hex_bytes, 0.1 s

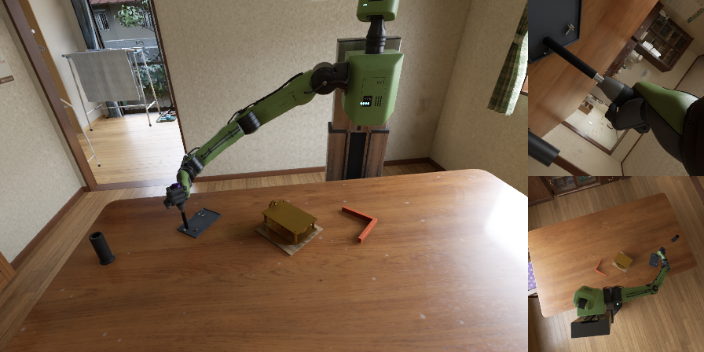R -373 520 744, -71 2 -70, 70 7 -71, 0, tips 35 63 104, 20 37 69, 6 35 68, -9 32 63. Base. Camera 1440, -3 51 86, 100 6 0

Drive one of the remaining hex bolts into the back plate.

80B80E81480D8057FDFFF800800800800800800800800800800800800800800800
